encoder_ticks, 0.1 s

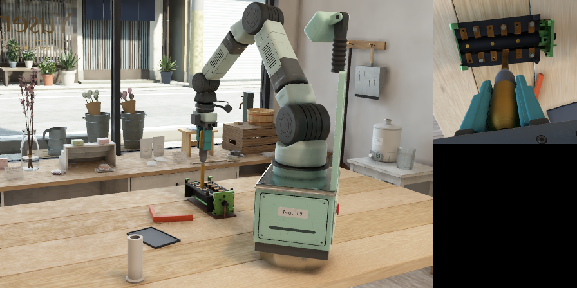R joints 50 34 14 104 -11 43 -76, 371 -335 231, 0 -1 -100, -72 69 -1, 30. Camera -153 1513 623, 25 -95 -20, -97 -26 3
2615,2432,2206,3231,1919,2540,1179,30

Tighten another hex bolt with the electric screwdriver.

2616,2437,2206,3232,1920,2539,1178,20
